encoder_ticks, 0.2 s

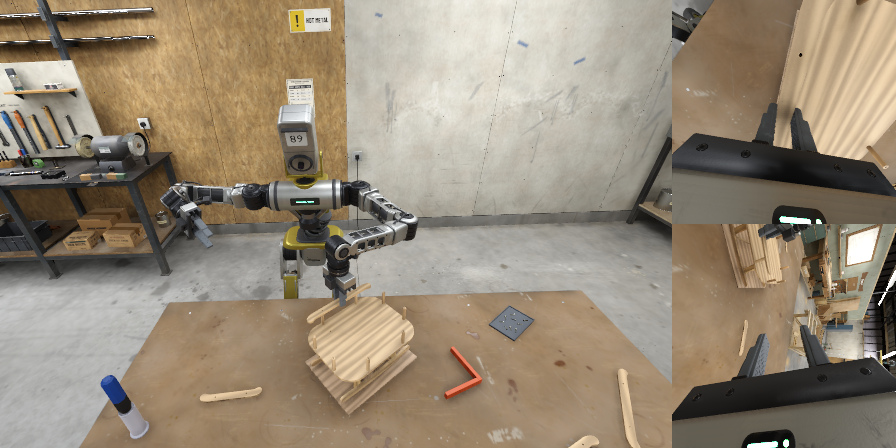R joints 74 97 -52 119 -46 50 57, 410 -281 396, 58 69 -42, 27 33 91, 44. L joints 88 32 -81 89 -92 98 6, 487 136 196, 0 0 -100, 78 63 0, 20. Torso joints 378. Base. Camera 1263 162 944, -86 -3 -51, -1 100 -4
2885,3155,1460,3399,1523,2616,2700,44,3051,2414,1123,3062,1004,3159,2111,20,378,0,0,2048

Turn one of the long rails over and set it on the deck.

2885,3154,1461,3399,1522,2616,2700,44,3048,2414,1122,3061,1001,3155,2109,0,378,0,0,2048
